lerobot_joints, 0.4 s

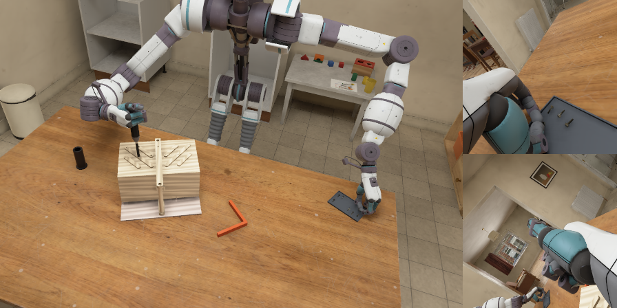R joints 37 39 -13 99 131 -71 17, 587 -161 364, -57 82 4, 82 57 4, 0, tips 84 117 98, 32 46 78, 7 44 69. L joints 114 99 -144 103 2 -27 111, 437 707 5, 14 -3 -99, -81 -57 -10, 0, tips 24 -49 133, 28 -65 135, 9 -54 86. Torso joints 517. Base. Camera 1587 381 1150, -74 -17 -65, -29 95 8
{"right_j1.pos": 37.1, "right_j2.pos": 39.1, "right_j3.pos": -13.4, "right_j4.pos": 98.8, "right_j5.pos": 130.7, "right_j6.pos": -71.3, "right_j7.pos": 16.7, "right_grip.pos": 0, "right_thumb_x.pos": 84.1, "right_thumb_y.pos": 117.3, "right_thumb_z.pos": 98.4, "right_index_x.pos": 32.3, "right_index_y.pos": 46.5, "right_index_z.pos": 78.4, "right_middle_x.pos": 6.9, "right_middle_y.pos": 43.9, "right_middle_z.pos": 69.4, "left_j1.pos": 114.4, "left_j2.pos": 98.6, "left_j3.pos": -144.2, "left_j4.pos": 102.8, "left_j5.pos": 1.6, "left_j6.pos": -26.9, "left_j7.pos": 111.0, "left_grip.pos": 0, "left_thumb_x.pos": 24.4, "left_thumb_y.pos": -49.1, "left_thumb_z.pos": 132.6, "left_index_x.pos": 28.1, "left_index_y.pos": -65.0, "left_index_z.pos": 135.3, "left_middle_x.pos": 8.8, "left_middle_y.pos": -53.7, "left_middle_z.pos": 86.5, "t1.pos": 517.1, "forward.pos": 0.0, "left.pos": 0.0, "turn_left.pos": 0.0}

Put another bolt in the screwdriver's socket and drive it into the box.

{"right_j1.pos": 36.6, "right_j2.pos": 38.6, "right_j3.pos": -13.5, "right_j4.pos": 98.0, "right_j5.pos": 131.1, "right_j6.pos": -71.5, "right_j7.pos": 16.5, "right_grip.pos": 0, "right_thumb_x.pos": 83.9, "right_thumb_y.pos": 117.2, "right_thumb_z.pos": 99.0, "right_index_x.pos": 32.1, "right_index_y.pos": 49.6, "right_index_z.pos": 73.9, "right_middle_x.pos": 7.0, "right_middle_y.pos": 49.0, "right_middle_z.pos": 67.9, "left_j1.pos": 112.0, "left_j2.pos": 99.5, "left_j3.pos": -140.5, "left_j4.pos": 103.8, "left_j5.pos": 5.0, "left_j6.pos": -27.2, "left_j7.pos": 107.1, "left_grip.pos": 0, "left_thumb_x.pos": 25.0, "left_thumb_y.pos": -51.3, "left_thumb_z.pos": 131.8, "left_index_x.pos": 28.4, "left_index_y.pos": -62.0, "left_index_z.pos": 134.0, "left_middle_x.pos": 8.8, "left_middle_y.pos": -54.7, "left_middle_z.pos": 82.3, "t1.pos": 519.4, "forward.pos": 0.0, "left.pos": 0.0, "turn_left.pos": 0.0}
